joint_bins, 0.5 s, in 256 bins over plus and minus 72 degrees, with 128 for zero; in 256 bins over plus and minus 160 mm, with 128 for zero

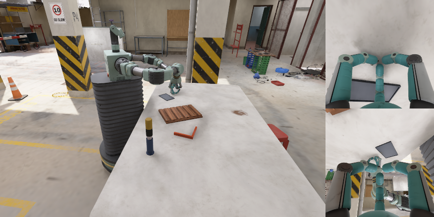R joints 96 73 -98 115 -88 67 65, 450 -269 180, 18 55 -82, -69 66 29, 14, tips 0 -15 133, 13 7 133, -13 8 133. L joints 83 4 -107 69 -117 77 17, 571 -33 3, 12 -7 -99, 87 -48 14, 12, tips 0 14 132, 12 -7 132, -12 -7 132. Torso joints 315. Base. Camera -172 -1520 702, 33 82 -47, 93 -38 0

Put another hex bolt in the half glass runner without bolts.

128 128 128 128 128 128 128 26 128 128 128 128 128 128 128 128 128 128 128 128 127 128 128 128 6 128 126 126 124 131 125 132 131 125 128 128 128 128
